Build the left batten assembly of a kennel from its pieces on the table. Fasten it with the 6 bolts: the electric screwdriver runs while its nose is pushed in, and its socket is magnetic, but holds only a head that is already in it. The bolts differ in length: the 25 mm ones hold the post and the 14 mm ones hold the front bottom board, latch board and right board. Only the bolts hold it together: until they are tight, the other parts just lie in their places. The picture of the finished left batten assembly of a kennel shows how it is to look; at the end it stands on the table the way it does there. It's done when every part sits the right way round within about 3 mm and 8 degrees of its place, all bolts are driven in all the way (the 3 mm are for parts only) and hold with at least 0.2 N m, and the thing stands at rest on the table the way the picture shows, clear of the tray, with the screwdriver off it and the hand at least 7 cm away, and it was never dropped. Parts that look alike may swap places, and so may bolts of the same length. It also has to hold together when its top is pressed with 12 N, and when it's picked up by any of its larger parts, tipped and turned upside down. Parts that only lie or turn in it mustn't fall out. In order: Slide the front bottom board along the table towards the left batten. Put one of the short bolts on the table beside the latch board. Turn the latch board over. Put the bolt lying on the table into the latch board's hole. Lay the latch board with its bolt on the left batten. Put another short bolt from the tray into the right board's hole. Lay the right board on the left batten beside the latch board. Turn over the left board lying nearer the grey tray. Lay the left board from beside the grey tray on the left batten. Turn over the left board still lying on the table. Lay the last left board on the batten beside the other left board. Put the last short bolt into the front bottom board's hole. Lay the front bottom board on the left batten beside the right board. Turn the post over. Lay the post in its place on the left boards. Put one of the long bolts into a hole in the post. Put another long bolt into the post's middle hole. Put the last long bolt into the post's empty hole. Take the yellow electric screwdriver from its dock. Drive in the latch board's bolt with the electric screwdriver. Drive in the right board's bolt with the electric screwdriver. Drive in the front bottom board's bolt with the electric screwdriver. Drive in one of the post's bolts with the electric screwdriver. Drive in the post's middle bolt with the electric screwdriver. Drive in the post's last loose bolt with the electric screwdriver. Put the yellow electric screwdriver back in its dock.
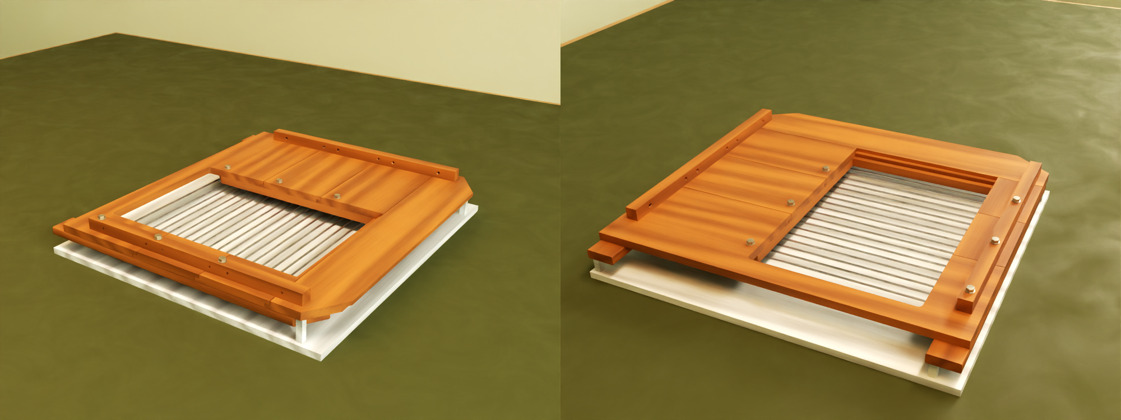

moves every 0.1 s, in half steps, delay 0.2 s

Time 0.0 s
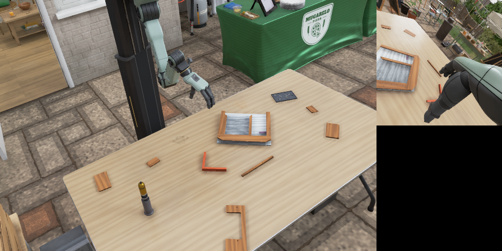C539 R493755618501600499582499442115t519487648i527625649m505626650r484626645e443761687

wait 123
R508498506500498500500
R517498516500494500500
R533496528500490500500
R549494540500484500500
R564492551500480500500
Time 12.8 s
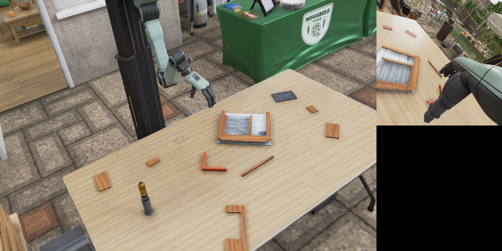C539 R494754619501600499582499443115t519487648i527625649m505626650r484626645e444761687

R575490560500476500500t500501500i500499500m500499500r500499500
R578492565500474500500t500502500r500498500
R578494563502476499500t500510503i500494502m500495501r500493500
R578498563501476498500t500518504i500489503m500492501r500492500
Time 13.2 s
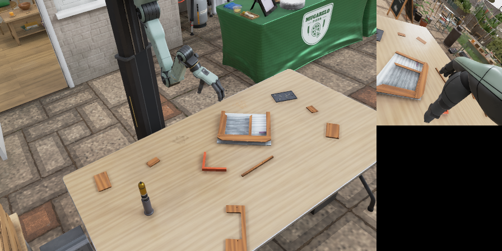C539 R508753631501600499590499457115t519488648i527625649m505626650r484626645e449760689

R578502563501474498500t500523504i500486503m500491500r500493500
R578506565500474500500t500521503i500488502m500493500r500497500
R578508565500476500500t501516501i500492501m500495500r500498500
R578508565501476498500t501508499i500495500r500498500
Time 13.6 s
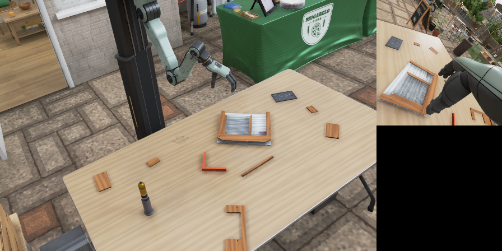C539 R523752643501600500596499473097t519501651i527616652m505619651r484618645e457759693

R576508564501474498500t501508499i500495500m500497500
R576510564501474498500t500506498i500496499m500497499r500498500
R580514563501476498500t500506498i500495499m500495499r500497500
R578518563499476498500t500505498i500496499m500495500r500496500
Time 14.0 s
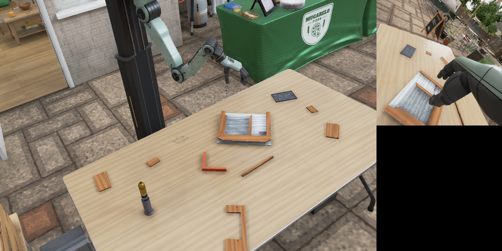C539 R543754660500600500600500494067t521521652i527604653m505612651r484615645e465758696

R575520562499476498500t499487498i500499498m500490500r500486500
R575524560501476498500t499482499i500504498m500495500r500491500
R574526558501476498500t499483499i500506499m500499500r500496500
R569524553499478498500r500502500
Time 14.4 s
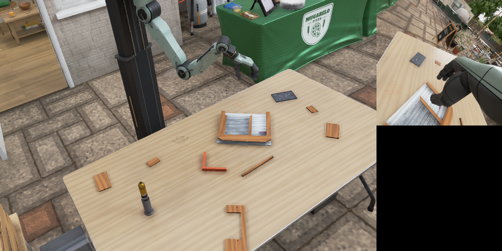C539 R560758675500600500599500513057t520525650i527598651m505605650r484608645e473755701

R558522546499482498500
R543516534501486498500
R527510522501492498500
R513504511501496498500
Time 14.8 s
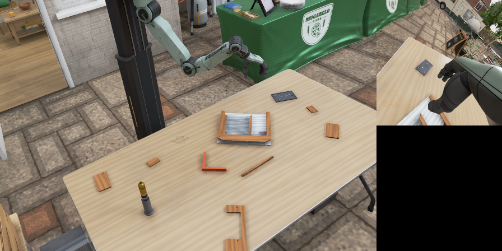C539 R573763686500600500596500529076t519509649i527604650m505604650r484604645e481752704

hold
hold
hold
hold
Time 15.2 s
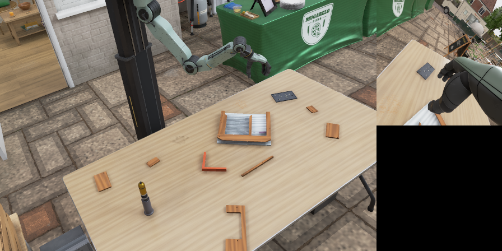C539 R578765690501600501594499534076t519509649i527604650m505604650r484605645e483751705

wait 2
B500500499
R498500494 B500500495
R496500487500502500500 B500500490
R492500479500504500500 B500500484
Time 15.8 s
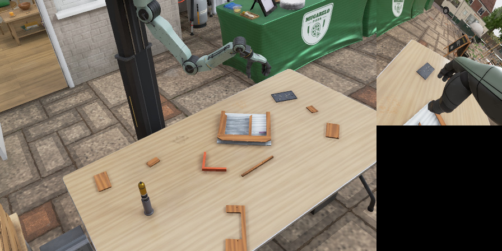C539 R578765690501600501594499534076t519509649i527604650m505604650r484605645e482751705

R491500474500504500500 B500500479
R488498472500504500500 B500500475
R489498476500504500500 B500500471
R490500480500504500500 B500500466
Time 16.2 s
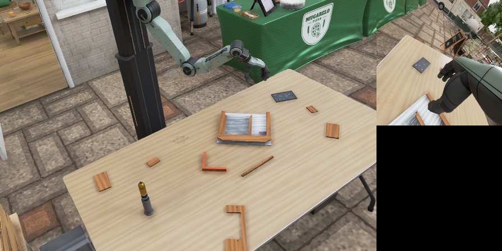C539 R573765676501600501596499526076t519509649i527604650m505604650r484605645e480751700

R490500478500504500500 B500500462
R489500476500504500500 B500500458
R488500478500504500500 B500500454
R486500481500504500500 B500500450
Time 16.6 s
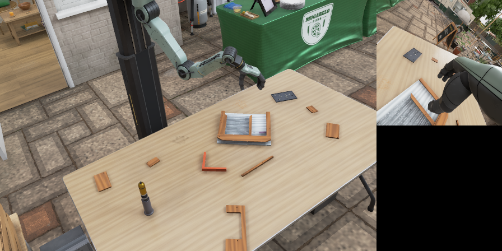C539 R563765654501600501599499513076t519509649i527604650m505604650r484605645e474751691

R487500483500504500500 B500500447
R488500487500504500500 B500500444
R489500489 B500500441
R488498487498502501500 B500500438
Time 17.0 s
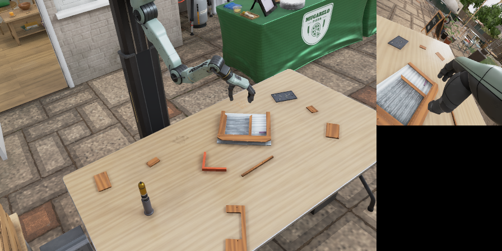C539 R544765627501600501600499494076t519509649i527604650m505604650r484605645e464751680

R489498489498504501500 B500500436
R489500491 B500500435
R492500494 B500500433
R493500496 B500500432
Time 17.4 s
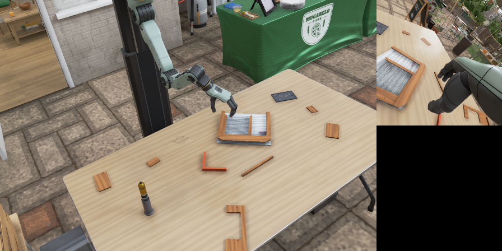C539 R517765601501600500596499472076t519509649i527604650m505604650r484605645e450751671

R493500496500502500500 B500500431
R495500497 B500500431
R498498499 B500500430
R498500501 B500500430
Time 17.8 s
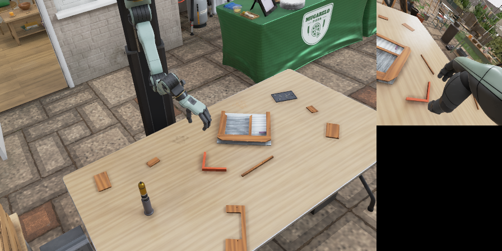C539 R483765581501600500588499452076t519509649i527604650m505604650r484605645e434751663

B500500432
R502500501 B500500433
R504498501 B500500434
R506498500 B500500436
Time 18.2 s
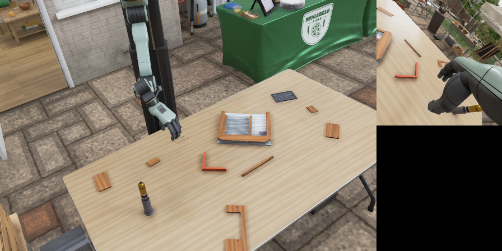C539 R447765569501600499575499434076t519509649i527604650m505604650r484605645e416751660

R509500502500498500500 B500500438
R511500501 B500500440
R511500501500498500500 B500500442
R513500501500498500500 B500500445
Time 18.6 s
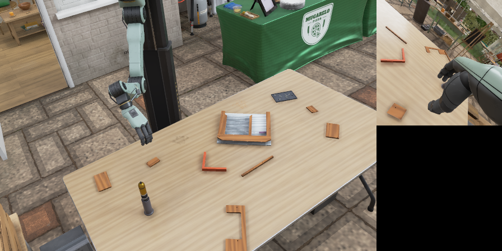C539 R414765565501600499562499421076t519509649i527604650m505604650r484605645e401751660

R516500500500498500500 B500500449
R518500499500496500500 B500500453
R520500498 B500500457
R520500497500498500500 B500500461
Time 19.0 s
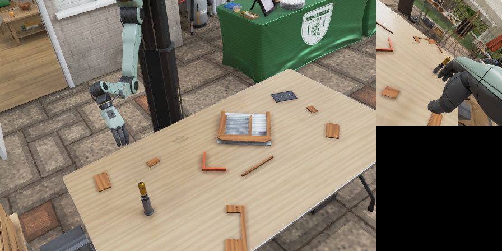C539 R388765566501600499549499413076t519508649i527604650m505604650r484605645e388751662

R522500496500496500500 B500500465
R522498496500496500500 B500500469
R522498496500496500500 B500500473
R523500494500496500500 B500500478
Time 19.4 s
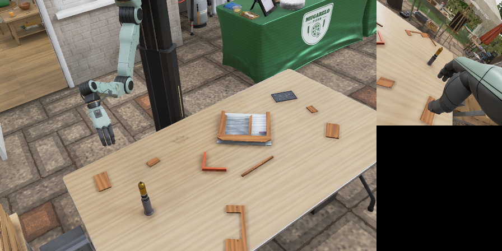C539 R373765568501600499542499409076t519508649i527604650m505604650r484605645e380751665

R525500493500496500500 B500500483
R528500494500496500500 B500500488
R528500494500496500500 B500500493
R527500492500496500500 B501500498
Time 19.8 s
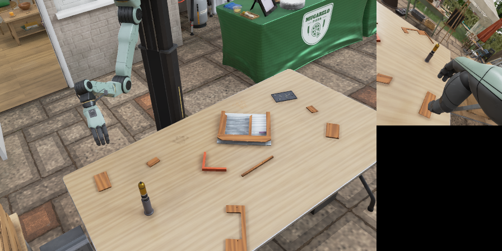C539 R366765570501600499538499408076t519508649i527604650m505604650r484605645e377751666

R521500494500496500500 B507500498
R510500497 B516500495
R495502497 B526500491
R485504498500502500500 B535500488
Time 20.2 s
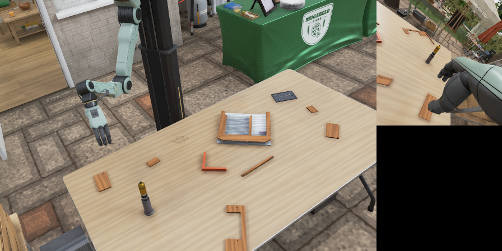C539 R369764569500600499540499408076t519508649i527604650m505604650r484605645e377751665

R481504499 B543499486
R484502502499502498500 B549499483
R486500502499502498500 B554499482
R490502501500502500500 B557499481
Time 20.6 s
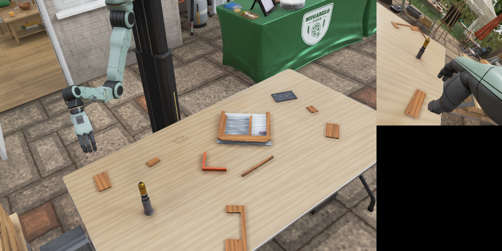C539 R350765556500600499535499406076t519508649i527604650m505604650r484605645e366751654

R492502500 B559499480
B558499481
B555499481
B551499482
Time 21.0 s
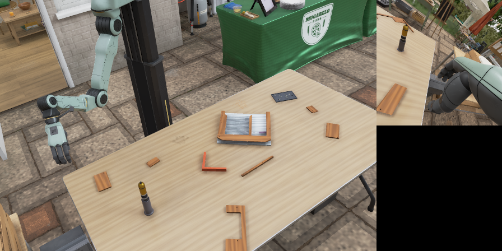C539 R323765539500600499528499404076t519508649i527604650m505604650r484605645e346751636

R505496503 B546499485
R510498499 B539500488
R513498496500498500500 B531500490
R516498498 B521500492
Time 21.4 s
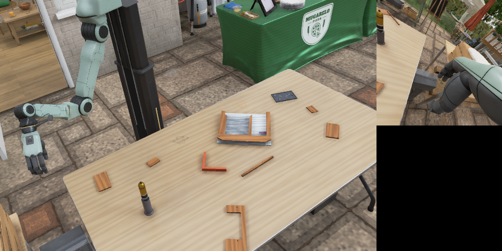C539 R303765527500600499524499403076t519508649i527604650m505604650r484605645e328751621

R512496499500498500500 B511500495
R516496500 B504500500
R522496496498496501500 B501500505
R526500491501494502500 B503500512
